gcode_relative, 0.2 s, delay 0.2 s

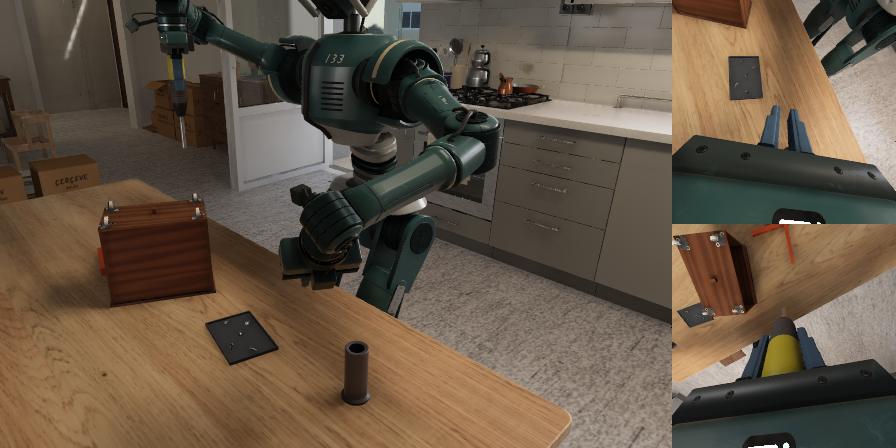R 385 -220 431, 1 0 -100, -18 -98 0, 37. L 419 412 196, -27 -63 -73, -92 39 0, 12. Base. Camera 805 1006 577, -54 -75 -38, -81 59 1

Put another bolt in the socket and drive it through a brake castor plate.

T1 G91 G1 X0.0 Y0.0 Z0.0 A0.0 B0.0 C0.0 S0.9
M100 (base) 8.3 28.7 2.0
